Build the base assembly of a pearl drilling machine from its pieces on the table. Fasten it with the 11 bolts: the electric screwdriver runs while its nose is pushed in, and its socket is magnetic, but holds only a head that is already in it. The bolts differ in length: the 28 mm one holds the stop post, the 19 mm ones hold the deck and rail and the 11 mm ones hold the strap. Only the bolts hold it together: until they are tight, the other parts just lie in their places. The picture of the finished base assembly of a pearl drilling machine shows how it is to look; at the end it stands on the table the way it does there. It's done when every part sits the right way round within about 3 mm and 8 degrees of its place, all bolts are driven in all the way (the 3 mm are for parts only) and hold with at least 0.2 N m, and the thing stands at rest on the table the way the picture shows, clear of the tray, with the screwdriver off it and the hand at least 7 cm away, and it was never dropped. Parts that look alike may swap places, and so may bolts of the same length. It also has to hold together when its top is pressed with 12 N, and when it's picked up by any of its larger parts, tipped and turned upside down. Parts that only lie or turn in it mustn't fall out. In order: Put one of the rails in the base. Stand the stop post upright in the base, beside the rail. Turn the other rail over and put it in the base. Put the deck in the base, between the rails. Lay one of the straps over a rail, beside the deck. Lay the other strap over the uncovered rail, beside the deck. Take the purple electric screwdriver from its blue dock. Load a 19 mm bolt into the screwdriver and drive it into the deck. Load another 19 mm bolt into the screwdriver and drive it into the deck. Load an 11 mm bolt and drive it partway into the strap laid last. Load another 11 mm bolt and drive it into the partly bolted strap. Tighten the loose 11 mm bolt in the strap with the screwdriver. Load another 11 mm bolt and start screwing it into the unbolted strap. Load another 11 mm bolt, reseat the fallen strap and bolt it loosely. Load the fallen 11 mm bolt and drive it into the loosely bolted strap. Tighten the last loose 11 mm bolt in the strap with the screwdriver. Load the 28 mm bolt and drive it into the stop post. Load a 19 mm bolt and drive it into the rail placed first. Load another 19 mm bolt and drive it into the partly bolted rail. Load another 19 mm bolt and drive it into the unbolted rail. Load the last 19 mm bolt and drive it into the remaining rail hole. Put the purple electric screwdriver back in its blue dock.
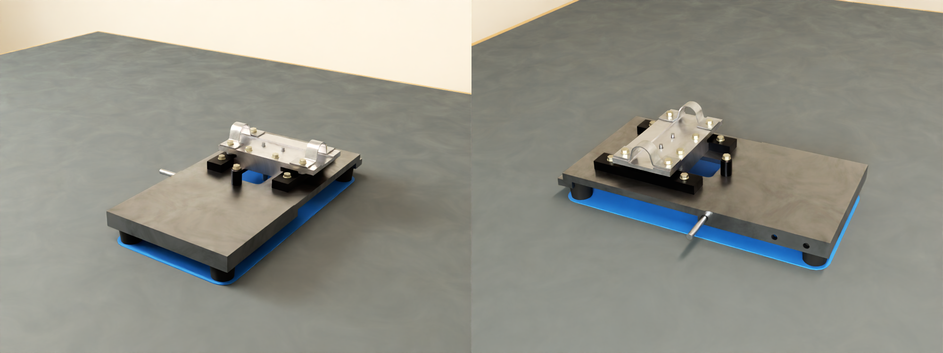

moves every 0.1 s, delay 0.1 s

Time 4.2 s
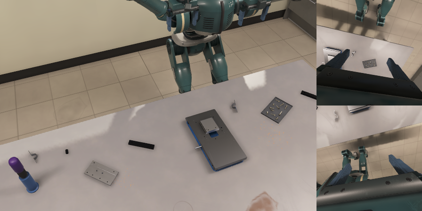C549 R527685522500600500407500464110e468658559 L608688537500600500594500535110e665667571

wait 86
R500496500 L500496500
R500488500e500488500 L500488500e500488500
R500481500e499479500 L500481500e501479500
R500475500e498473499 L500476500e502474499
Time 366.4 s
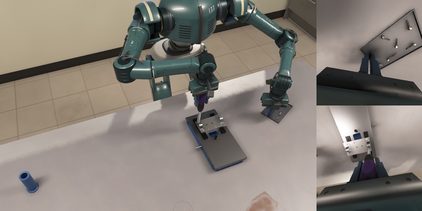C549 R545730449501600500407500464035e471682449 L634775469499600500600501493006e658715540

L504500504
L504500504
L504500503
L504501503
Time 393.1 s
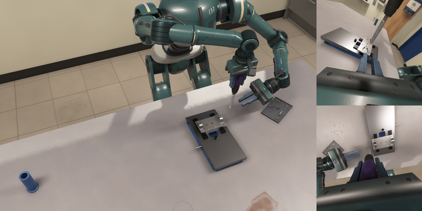C549 R579711454500600501407501464035e505648459 L595746463413532463453471584013e656727557

R489521475 L525509500540483499500
R494521484 L524509500540480499495
R496517491 L522508500539477498500
R498513496 L521508500537475497500
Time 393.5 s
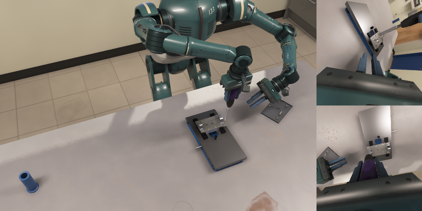C549 R574720445500600501407500464035e501654455 L605750463424555467436434538011e662717555

R500511499 L521508499535473497500
R500507500e502500501 L522509499534471496500
R500502501 L521509500532470495500
L520508500530468495500
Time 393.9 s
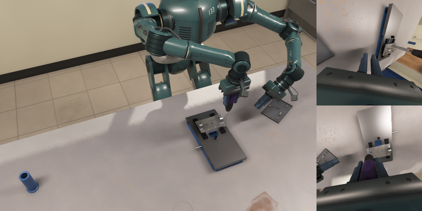C549 R574725444500600501407500464035e501656455 L614754463440575474429434474011e664710551

L521509499529466494500
L522510498527464493500
L523509499524463491500
L522508499521462490500
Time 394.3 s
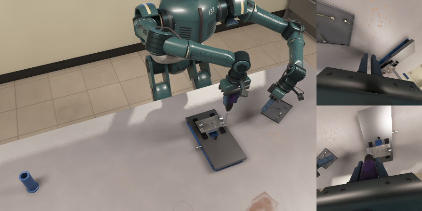C549 R574724444500600501407500464035e501655455 L624758462459590482453463420011e664706545

L522509499519461490500
L522512499517461489500e496494484
L522515498515461488500
L519515498512463488500
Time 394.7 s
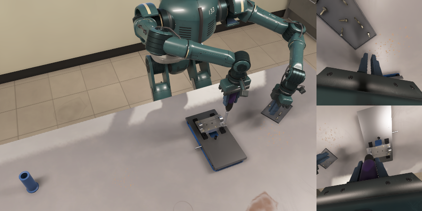C549 R574724444500600501407500464035e501655455 L633762461482598492503493400011e663703539

L515515499508468489500
L511513499505477492500
L506513500503488495500
L502509501501495498500
